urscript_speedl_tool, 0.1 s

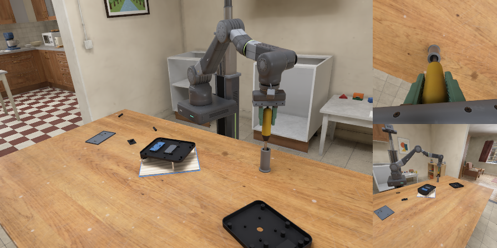R 276 412 911, 0 100 4, -99 -1 13, 34. Base. Camera 630, -3 40 92, 100 8 0

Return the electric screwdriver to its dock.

speedl(in_tool([-0.005, 0.003, 0.102, 0.00, 0.00, 0.00]), a=5)
rq_move(255)
set_base([0.000, 0.000, 0.00])
